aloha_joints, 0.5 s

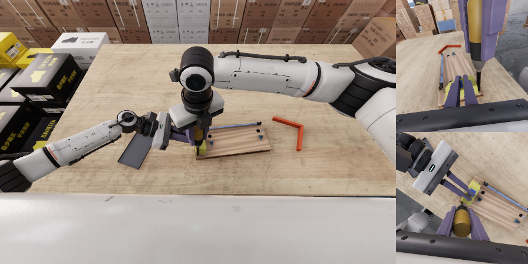R joints 77 13 -86 102 77 -94 58, 382 5 160, 0 0 -100, 50 -87 1, 34. L joints 35 38 -64 86 -61 46 -86, 425 3 75, 0 -91 -42, -100 0 0, 10. Torso joints 409. Base. Camera 137 1 602, 52 1 -85, 1 -100 0
[0.619, 0.672, -1.117, 1.499, -1.065, 0.800, -1.497, 0.08, 1.342, 0.229, -1.502, 1.772, 1.350, -1.633, 1.006, 0.27, 0.409, 0.000, 0.000, 0.000]

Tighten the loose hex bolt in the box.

[0.621, 0.671, -1.124, 1.499, -1.076, 0.793, -1.489, 0.08, 1.335, 0.234, -1.506, 1.776, 1.343, -1.624, 1.005, 0.19, 0.408, 0.000, 0.000, -0.001]
